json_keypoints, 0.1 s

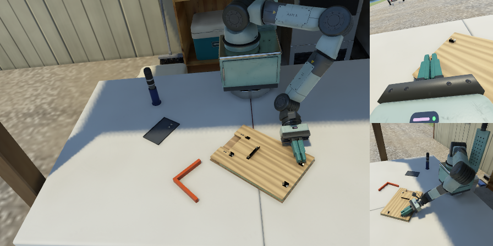R 499 150 804, 94 10 -34, 11 -99 0, 6. Camera 1205 -51 1654, -72 -19 -67, -10 98 -16
{"arm": {"points": [386.6, 138.2, 844.6, 497.4, 163.2, 803.9, 500.2, 137.2, 803.9]}}

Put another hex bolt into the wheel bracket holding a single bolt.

{"arm": {"points": [385.8, 138.2, 843.5, 496.7, 163.1, 802.8, 499.5, 137.4, 802.9]}}
